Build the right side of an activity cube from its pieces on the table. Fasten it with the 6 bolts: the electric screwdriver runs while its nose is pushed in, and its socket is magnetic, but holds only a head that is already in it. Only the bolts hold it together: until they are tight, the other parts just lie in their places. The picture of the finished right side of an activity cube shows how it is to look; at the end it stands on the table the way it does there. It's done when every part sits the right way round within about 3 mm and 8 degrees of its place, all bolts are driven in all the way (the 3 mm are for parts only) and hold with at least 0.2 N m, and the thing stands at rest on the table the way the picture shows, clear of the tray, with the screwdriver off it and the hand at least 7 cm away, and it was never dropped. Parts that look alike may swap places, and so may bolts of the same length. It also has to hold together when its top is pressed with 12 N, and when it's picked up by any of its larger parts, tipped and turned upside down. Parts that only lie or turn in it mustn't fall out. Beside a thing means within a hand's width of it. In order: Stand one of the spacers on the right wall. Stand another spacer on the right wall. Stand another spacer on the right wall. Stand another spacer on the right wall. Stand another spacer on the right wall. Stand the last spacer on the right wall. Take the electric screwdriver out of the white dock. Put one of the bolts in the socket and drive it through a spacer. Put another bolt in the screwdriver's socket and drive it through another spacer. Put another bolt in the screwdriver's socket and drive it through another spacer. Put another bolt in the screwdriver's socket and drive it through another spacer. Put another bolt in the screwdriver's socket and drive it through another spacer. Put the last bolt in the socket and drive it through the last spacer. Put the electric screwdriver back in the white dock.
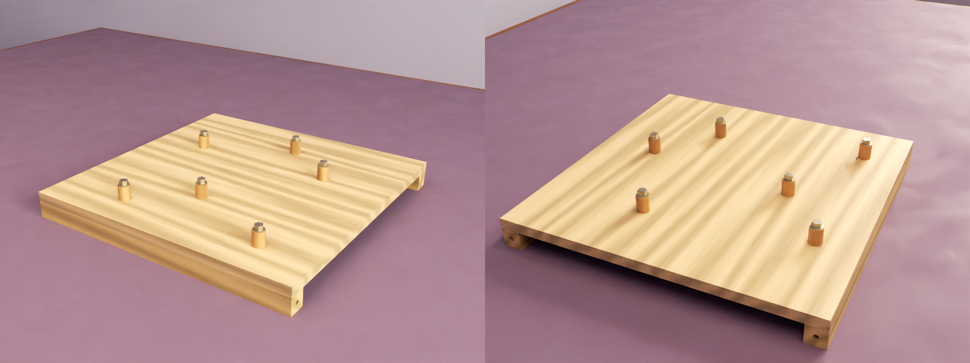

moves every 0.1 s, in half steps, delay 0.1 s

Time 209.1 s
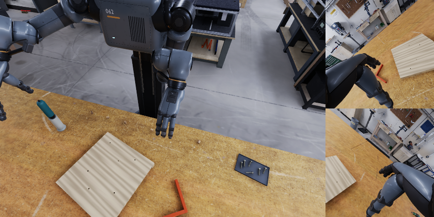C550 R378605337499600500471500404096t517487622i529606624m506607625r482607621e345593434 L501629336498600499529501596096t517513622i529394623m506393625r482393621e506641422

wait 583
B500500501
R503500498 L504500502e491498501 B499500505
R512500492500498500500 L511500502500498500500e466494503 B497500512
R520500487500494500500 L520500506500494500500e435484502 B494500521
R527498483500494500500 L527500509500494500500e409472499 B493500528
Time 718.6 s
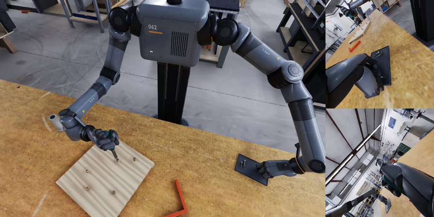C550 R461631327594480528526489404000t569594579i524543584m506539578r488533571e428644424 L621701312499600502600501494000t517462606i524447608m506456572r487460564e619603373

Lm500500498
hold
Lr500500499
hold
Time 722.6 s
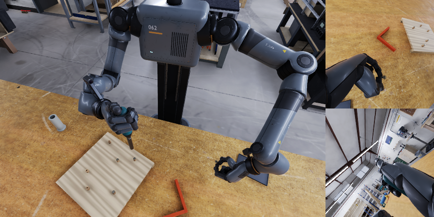C550 R485588315598478504501486401000t569594579i524543583m506539578r488533571e430644417 L555679314452556567539445574000t517461607i524448609m506456570r487459562e620593370

L426494500510484530500
L423496502511484531500
L418496503511484531500
L418496503511486531500
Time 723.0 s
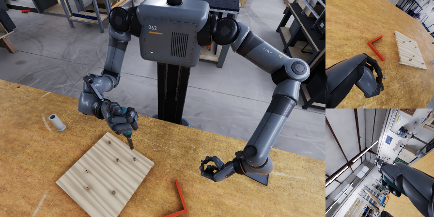C550 R485587315598478504501486401000t569594579i524543583m506539578r488533571e430644417 L538677314433538564542448575000t517461607i524448609m506456570r487459562e617601369

L420496504512488530500
L417496504512488530500e467548497
L413496502511488531500
L408500502511488528500
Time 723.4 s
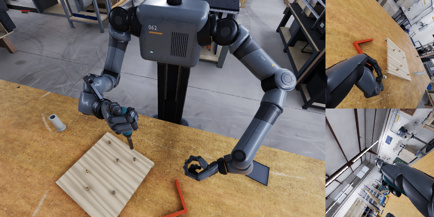C550 R486587315598478504501486401000t569594579i524543583m506539578r488533571e431643418 L519675314421515559547452574000t517461607i524448609m506456570r487459562e610612368

L404502503510488527500e451566508
L405498500510490522500
L408498498506492517500
L406498494503494512500
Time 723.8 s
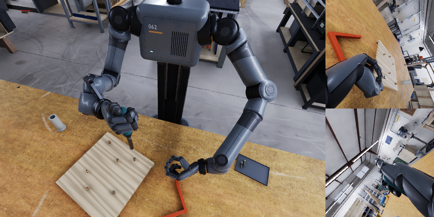C550 R485587315598478504501486401000t569594579i524543583m506539578r488533571e431643418 L498674314416495554550455574000t517461607i524448609m506456570r487459562e598625368

L405502497503496508500
L409498499502498503500
L420496502
L435496502
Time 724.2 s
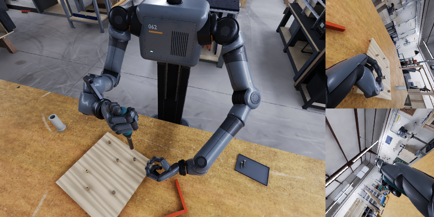C550 R485588315598478504501486401000t569594579i524543583m506539578r488533571e431643418 L478674313415489552551456574000t517461607i524448609m506456570r487459562e585629365

L452498500
L474496500
L493498500
hold
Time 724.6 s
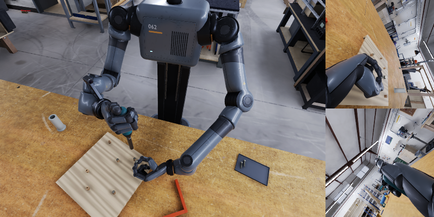C550 R485588315598478504501486401000t569594579i524543583m506539578r488533571e431643418 L469673313415490552551456574000t517461607i524448609m506456570r487459562e581630364

L501500502500498500500i500503498
hold
hold
hold
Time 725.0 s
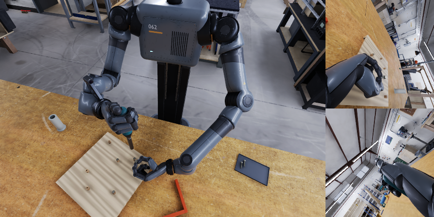C550 R485587315598478504501486401000t569594579i524543583m506539578r488533571e431643418 L470673313415490551550456575000t517461607i524448609m506456570r487459562e581630364

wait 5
Lt502496498
hold
hold
hold
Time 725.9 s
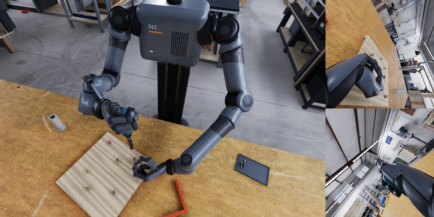C550 R485587315598478504501486401000t569594579i524543583m506539578r488533571e431643418 L470673313415490551550456575000t517461607i524448609m506456570r487459562e581630364

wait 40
R501508502501496502500 L500500500500502500500
R502522503501490502500 L499500498501506497500e496490486
R500530504499482503500 L499498498501506497500
R500534507498476501500 L502500499501506497500
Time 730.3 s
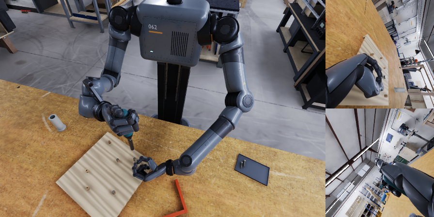C550 R486592316597479511509486401000t569594579i524543583m506539578r488533571e431643417 L469673313416491554552455573000t517461607i524448609m506456570r487459562e581629362

R499538510500472500500 L503500501500506496500
R499540513499468503500 L501498502500508496500
R496544512499466503500 L501498502501508497500
R495546510499466503500 L500498500501506497500
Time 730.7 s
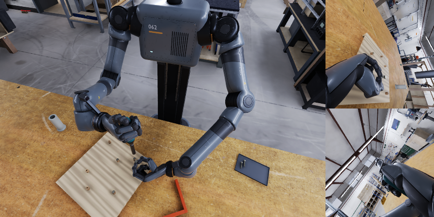C550 R485601319592478533531486406000t569594579i524543583m506539578r488533571e431642412 L470673313419493558554454570000t517461607i524448609m506456570r487459562e580627360

R494546509498474501500 L500500500501506497500
R496542505498484501500 L500500500499506498500
R498538504499492503500 L501498502499506498500
R499532503499496503500 L501498502501506497500
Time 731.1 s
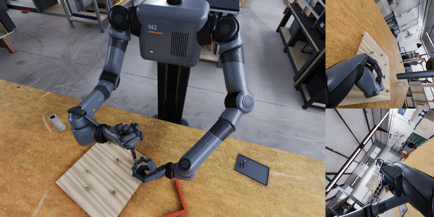C550 R484611321586479545543486411000t569594579i524543583m506539578r488533571e432640409 L470674314421494561557453568000t517461607i524448609m506456570r487459562e578626359

R501524502 L501500502501506497500
R501516502
R501508502
R501502502498500501500 L500498500
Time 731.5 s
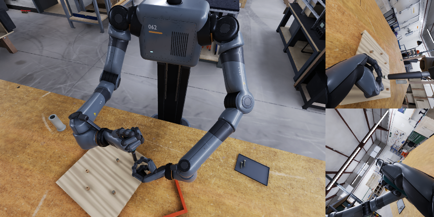C550 R484615321586479546544486411000t569594579i524543583m506539578r488533571e433641409 L470674314423495564558452566000t517461607i524448609m506456570r487459562e577626358

hold
hold
hold
hold
hold
R501498502
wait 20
L499496503
